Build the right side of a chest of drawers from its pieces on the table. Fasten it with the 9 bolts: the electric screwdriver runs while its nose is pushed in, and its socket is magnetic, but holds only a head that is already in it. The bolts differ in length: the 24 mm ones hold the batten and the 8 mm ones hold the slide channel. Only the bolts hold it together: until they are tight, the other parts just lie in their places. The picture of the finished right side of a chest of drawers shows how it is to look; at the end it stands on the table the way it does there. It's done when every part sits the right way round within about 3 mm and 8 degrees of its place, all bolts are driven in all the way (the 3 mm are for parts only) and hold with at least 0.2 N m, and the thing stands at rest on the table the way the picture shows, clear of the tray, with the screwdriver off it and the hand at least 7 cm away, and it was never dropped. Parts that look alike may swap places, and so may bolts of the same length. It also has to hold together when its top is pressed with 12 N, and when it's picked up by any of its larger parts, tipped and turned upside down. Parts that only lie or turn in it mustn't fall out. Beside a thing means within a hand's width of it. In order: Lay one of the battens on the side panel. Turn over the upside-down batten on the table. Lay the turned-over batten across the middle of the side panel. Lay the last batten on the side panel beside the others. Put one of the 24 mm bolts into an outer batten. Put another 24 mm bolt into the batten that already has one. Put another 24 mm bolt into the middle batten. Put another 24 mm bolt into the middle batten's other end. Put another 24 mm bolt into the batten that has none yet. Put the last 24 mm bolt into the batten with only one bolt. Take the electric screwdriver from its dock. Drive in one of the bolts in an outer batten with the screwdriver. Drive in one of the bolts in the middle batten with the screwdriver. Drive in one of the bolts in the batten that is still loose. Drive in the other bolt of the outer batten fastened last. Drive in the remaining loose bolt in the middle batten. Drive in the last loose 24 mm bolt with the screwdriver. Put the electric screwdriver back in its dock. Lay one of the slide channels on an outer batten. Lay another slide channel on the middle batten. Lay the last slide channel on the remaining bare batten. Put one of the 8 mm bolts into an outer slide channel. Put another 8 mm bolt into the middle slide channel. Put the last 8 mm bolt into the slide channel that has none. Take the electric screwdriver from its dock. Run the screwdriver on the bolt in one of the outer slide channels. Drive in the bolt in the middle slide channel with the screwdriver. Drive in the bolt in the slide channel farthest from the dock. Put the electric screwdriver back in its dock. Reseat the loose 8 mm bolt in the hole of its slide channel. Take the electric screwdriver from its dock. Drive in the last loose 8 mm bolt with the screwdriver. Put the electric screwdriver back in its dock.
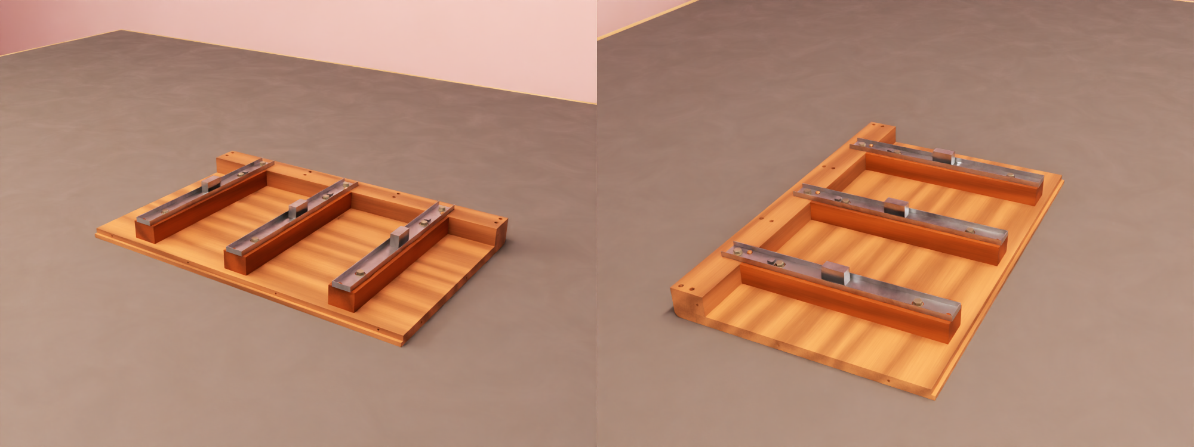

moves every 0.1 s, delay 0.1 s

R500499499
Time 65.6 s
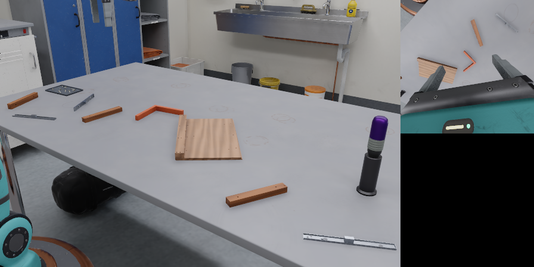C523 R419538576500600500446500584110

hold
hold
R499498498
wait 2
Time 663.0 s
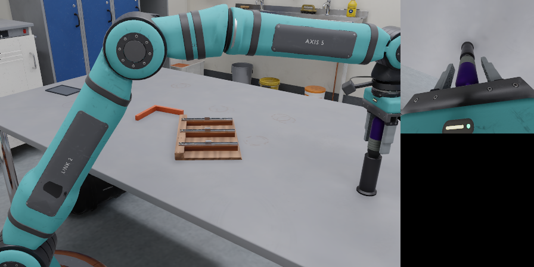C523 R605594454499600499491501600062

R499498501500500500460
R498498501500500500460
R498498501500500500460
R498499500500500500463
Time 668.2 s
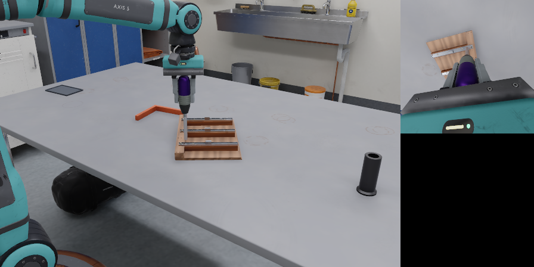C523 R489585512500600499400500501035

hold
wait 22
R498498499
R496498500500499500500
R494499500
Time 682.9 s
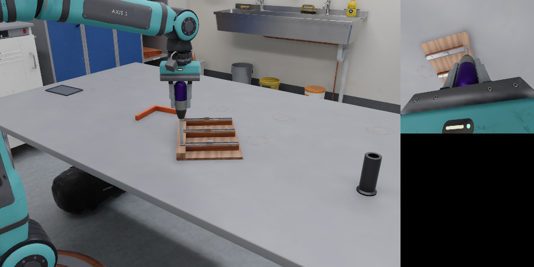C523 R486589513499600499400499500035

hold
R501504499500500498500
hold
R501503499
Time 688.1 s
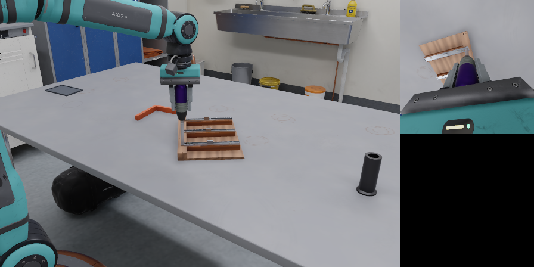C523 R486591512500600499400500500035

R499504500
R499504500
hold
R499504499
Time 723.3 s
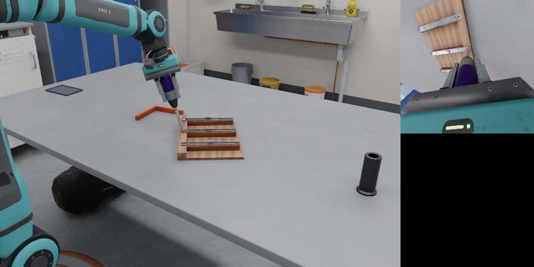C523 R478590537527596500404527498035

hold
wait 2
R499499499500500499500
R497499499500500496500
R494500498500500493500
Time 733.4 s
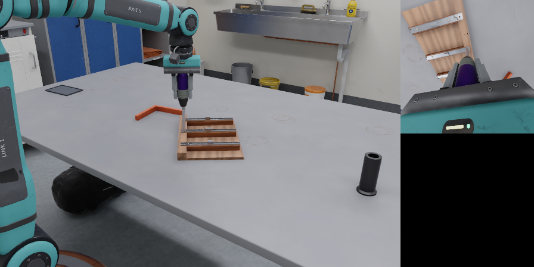C523 R486589537500600499400500498035

hold
hold
hold
hold
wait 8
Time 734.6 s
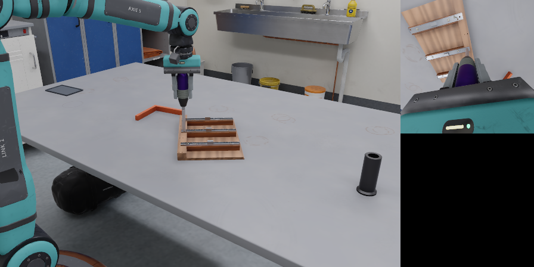C523 R486589537500600499400500498035

hold
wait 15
R499500499
R499502499
R500504499
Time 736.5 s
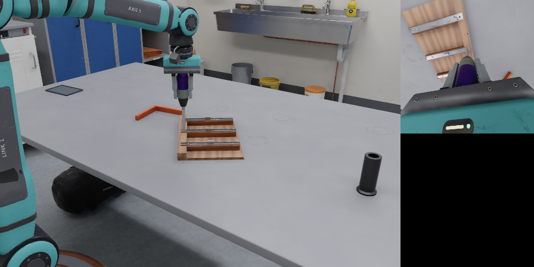C523 R486589537500600499400500498035

R500505499500500501500
hold
R499504499
R499504499
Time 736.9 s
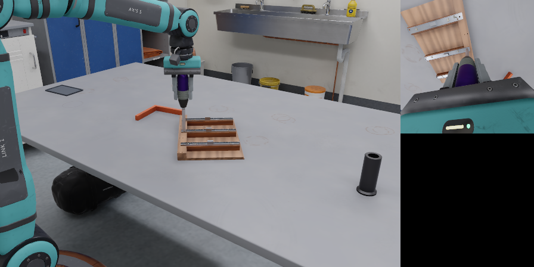C523 R487590537500600499400500498035

hold
hold
hold
R499504499
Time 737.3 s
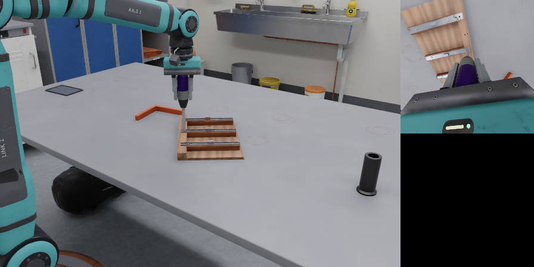C523 R486591537500600499400500498035

hold
R499504499
hold
hold
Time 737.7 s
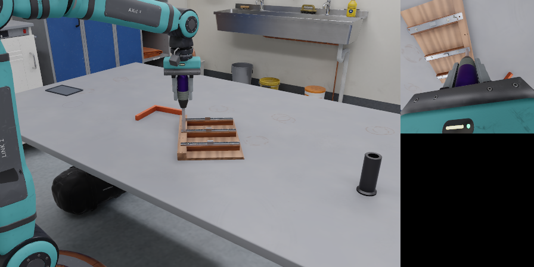C523 R486591537500600499400500498035

R499505499
hold
hold
R499504500
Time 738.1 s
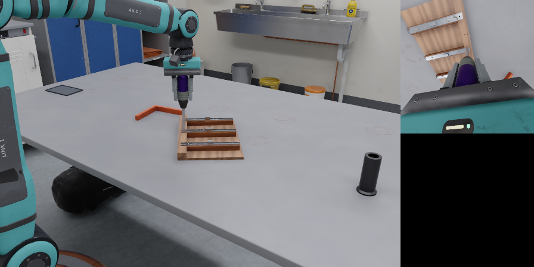C523 R486591537500600499400500498035

hold
hold
R499504499
hold
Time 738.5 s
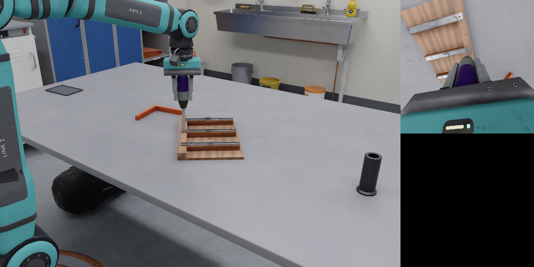C523 R486591537500600499400500498035

hold
R499504499
hold
R499504499
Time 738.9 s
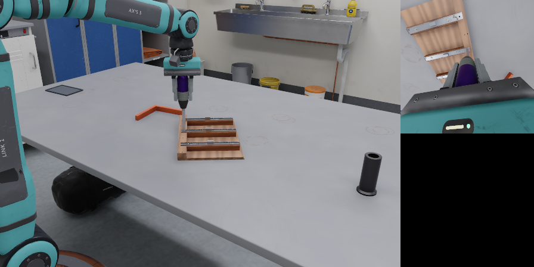C523 R486591537500600499400500498035

hold
hold
R499504499
R499505499
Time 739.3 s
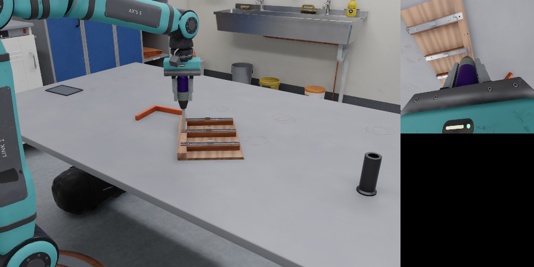C523 R486591537500600499400500497035

hold
R499504499
hold
hold
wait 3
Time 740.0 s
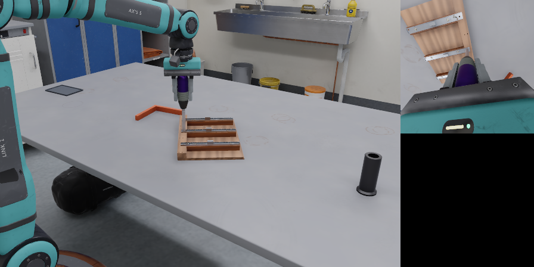C523 R486591537500600499400500498035

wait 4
R500501499
R501497499
R504497500500500503500
R507498500500500506500
R511500499500501509500
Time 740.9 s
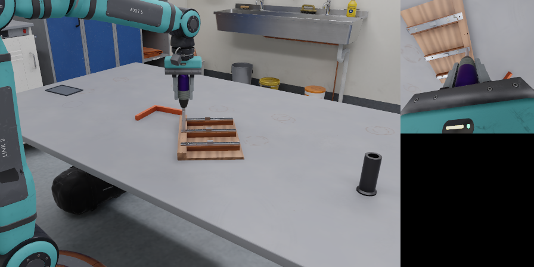C523 R487590537498600499400498498035

R514501499500501511500
R515501499500500512500
R516502500500500512500
R515502500499500512500
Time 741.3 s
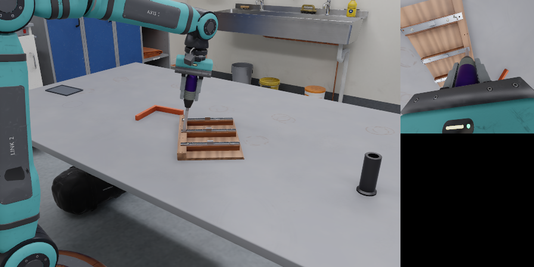C523 R492591537482598499402482498035

R515502500500500512500
R514502500500500511500
R512501499500500510500
R508499500500500506500
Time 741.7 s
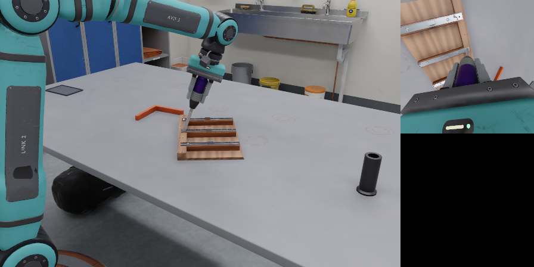C523 R496592537467594498406467498035

R504497499500500504500
R501492499
R499488500
R498484505500500498500
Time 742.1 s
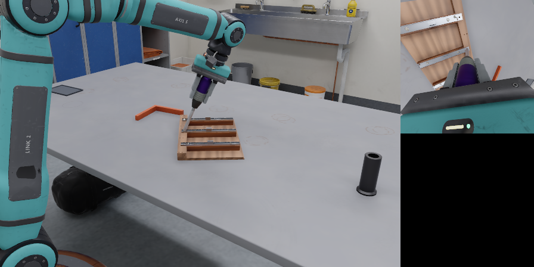C523 R498591537461592498408461498035

R496481512500500494500
R491483528500500486500
R485487543501500479500
R481493554501500475500
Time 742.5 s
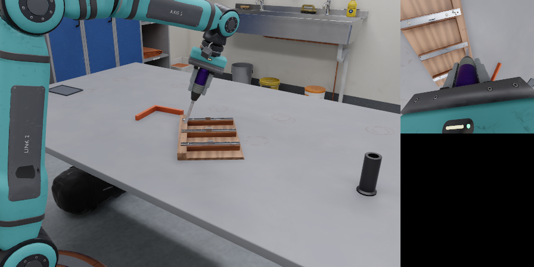C523 R496586543470595498405470498035

R480497554502500475500
R485499541502500481500
R490499525502500488500
R495500510501500494500
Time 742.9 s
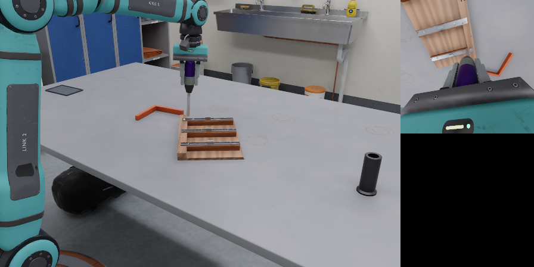C523 R491585560496600498400496498035

R497502503
R498503500
R499503500
hold
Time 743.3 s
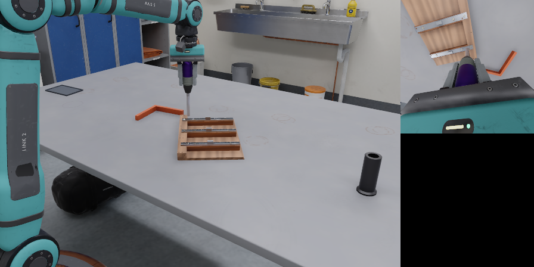C523 R490586562500600499400500498035

hold
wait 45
R498498498
R496499497
R494499496
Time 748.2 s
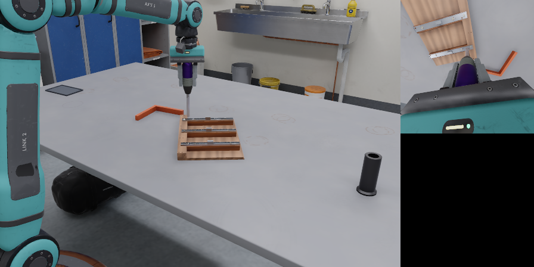C523 R489587562500600499400500498035

R493499496
R493499497
R493499497
R494500498
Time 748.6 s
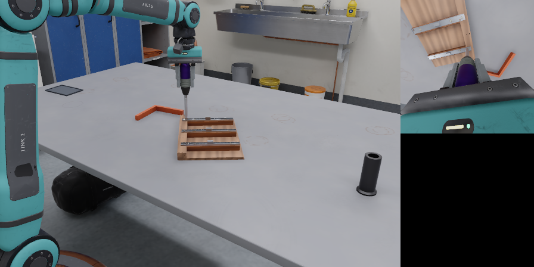C523 R487588561500600499400500498035

R496500498
R498501499
hold
R500500499
